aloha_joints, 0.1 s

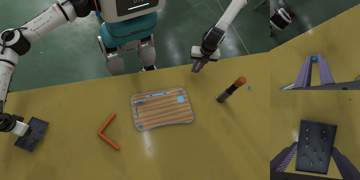R joints 74 75 -79 54 -91 84 20, 418 -666 47, 0 0 -100, -67 -75 0, 96. L joints 103 53 -115 114 -88 74 29, 412 240 61, 0 0 -100, 51 86 0, 18. Torso joints 300. Base. Camera 764 -274 871, -40 17 -90, 38 92 0
[1.803, 0.926, -2.005, 1.992, -1.541, 1.292, 0.499, 0.14, 1.289, 1.310, -1.382, 0.939, -1.585, 1.459, 0.354, 0.75, 0.300, 0.000, 0.000, 0.000]

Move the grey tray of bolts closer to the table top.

[1.803, 0.930, -2.005, 1.995, -1.544, 1.290, 0.500, 0.11, 1.275, 1.379, -1.376, 1.145, -1.584, 1.461, 0.491, 0.69, 0.300, 0.000, 0.000, 0.000]
